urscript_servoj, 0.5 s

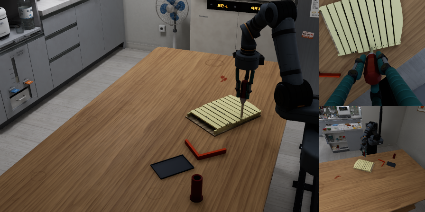R joints -3 55 23 107 -16 58 116, 431 -270 159, 0 -1 -100, -5 -100 1, 33. Torso joints 710. Base. Camera 192 1249 945, 34 -80 -49, -92 -39 -2
servoj([-0.0469, 0.9543, 0.4080, 1.8599, -0.2772, 1.0085, 2.0203])
rq_move(190)
set_torso([0.710])
set_base([0.000, 0.000, 0.0000])

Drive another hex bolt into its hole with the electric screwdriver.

servoj([-0.0456, 0.9517, 0.4039, 1.8589, -0.2766, 1.0214, 2.0150])
rq_move(216)
